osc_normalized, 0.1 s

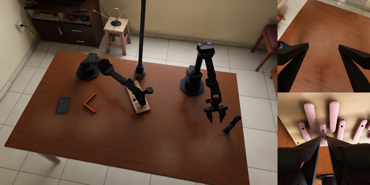R 314 82 37, -15 25 -96, -86 -50 0, 11. L 462 604 174, 64 22 -74, 32 -95 0, 60. Camera 1114 200 1395, -54 -10 -83, -18 98 -1

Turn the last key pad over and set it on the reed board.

[-0.001, -0.002, -0.013, 0.000, 0.000, 0.000, 0.95, 0.000, 0.000, 0.000, 0.000, 0.000, 0.000, -0.80]
